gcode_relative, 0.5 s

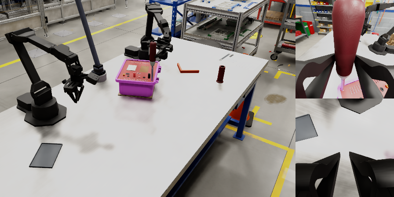R 291 -451 168, 2 0 -100, -38 93 -1, 18. L 408 2 267, 11 -94 -32, -99 -12 0, 34. Camera 1162 -1195 852, -47 72 -52, 83 56 3

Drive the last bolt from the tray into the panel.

T1 G91 G1 X-0.3 Y-0.1 Z-0.2 A0.0 B0.0 C0.0 S18.1
T2 G91 G1 X0.0 Y-0.9 Z-1.9 A0.3 B0.2 C0.3 S24.1
